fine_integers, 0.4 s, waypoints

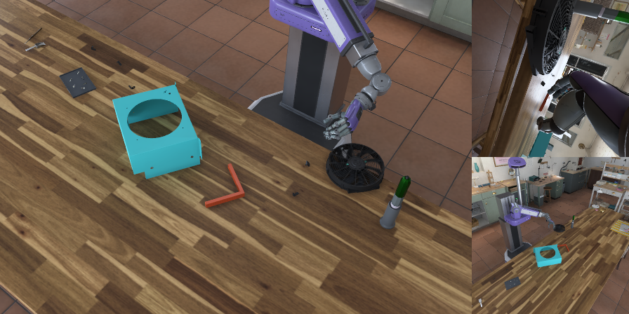R 437 347 68, 48 -75 -46, 81 58 -9, 54, tips 15 13 122, 21 82 123, 4 82 123, -13 83 120, -28 84 106. Base. Camera 1576 777 1344, -51 -37 -77, -59 81 0
43701,34655,6846,9209,19070,-6752,5375,1521,1341,12207,2092,8203,12297,410,8229,12281,-1256,8325,11990,-2760,8392,10585,0,0,0

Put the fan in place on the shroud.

40334,35027,6082,4389,17479,-8066,5414,1528,1256,12216,2089,8265,12295,411,8278,12292,-1260,8329,11990,-2754,8399,10625,-1,-2,0
